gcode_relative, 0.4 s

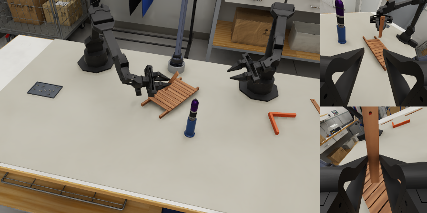R 312 5 141, -46 85 -27, 87 36 -35, 20. L 252 280 197, 31 -89 -33, -86 -41 30, 36. Camera 1261 138 887, -72 -12 -69, -21 98 4

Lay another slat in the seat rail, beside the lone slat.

T1 G91 G1 X9.3 Y-11.1 Z-11.0 A-14.6 B2.4 C4.3 S14.9
T2 G91 G1 X-13.1 Y80.3 Z-16.4 A9.6 B7.8 C10.3 S35.5
